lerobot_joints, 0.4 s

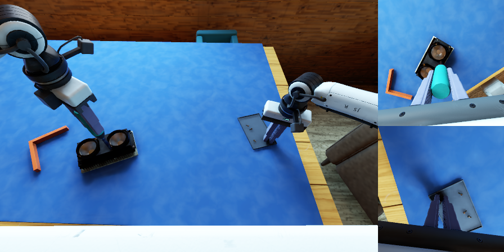R joints 62 48 -86 84 -107 72 -122, 483 -298 15, 0 0 -100, 34 94 0, 9. L joints 93 58 -98 113 -91 84 23, 421 262 193, 0 0 -100, -52 -86 0, 33. Torso joints 409. Base. Head 0 56. Camera 141 0 605, 56 0 -83, 0 -100 0
{"right_j1.pos": 62.5, "right_j2.pos": 47.9, "right_j3.pos": -85.7, "right_j4.pos": 83.9, "right_j5.pos": -107.1, "right_j6.pos": 72.4, "right_j7.pos": -122.0, "right_grip.pos": 7, "left_j1.pos": 92.9, "left_j2.pos": 58.1, "left_j3.pos": -97.6, "left_j4.pos": 112.8, "left_j5.pos": -90.9, "left_j6.pos": 84.1, "left_j7.pos": 23.1, "left_grip.pos": 26, "t1.pos": 408.5, "forward.pos": 0.0, "left.pos": 0.0, "turn_left.pos": 0.0, "pan.pos": -0.1, "tilt.pos": 56.0}

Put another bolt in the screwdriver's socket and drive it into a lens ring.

{"right_j1.pos": 62.5, "right_j2.pos": 47.9, "right_j3.pos": -85.7, "right_j4.pos": 84.0, "right_j5.pos": -107.1, "right_j6.pos": 72.4, "right_j7.pos": -122.0, "right_grip.pos": 8, "left_j1.pos": 93.2, "left_j2.pos": 57.6, "left_j3.pos": -97.3, "left_j4.pos": 112.1, "left_j5.pos": -90.3, "left_j6.pos": 84.8, "left_j7.pos": 22.8, "left_grip.pos": 0, "t1.pos": 408.4, "forward.pos": 0.0, "left.pos": 0.1, "turn_left.pos": 0.0, "pan.pos": -0.1, "tilt.pos": 55.9}
